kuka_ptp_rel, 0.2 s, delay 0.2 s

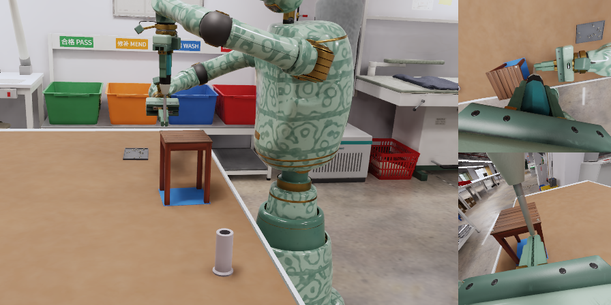R joints 67 37 -78 97 -65 41 -78, 478 13 209, 1 94 -34, 100 0 1, 2. L joints 113 14 -86 84 -118 123 5, 477 25 373, 0 0 -100, -42 -91 0, 34. Torso joints 323. Base. Camera 620 1620 588, -21 -94 -28, -98 21 5

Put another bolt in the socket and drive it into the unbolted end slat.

R: GRIP(0.4)
L: PTP_REL {A1 0.01, A2 -0.04, A3 0.08, A4 0.20, A5 0.02, A6 0.02, A7 0.25}
L: GRIP(0.0)
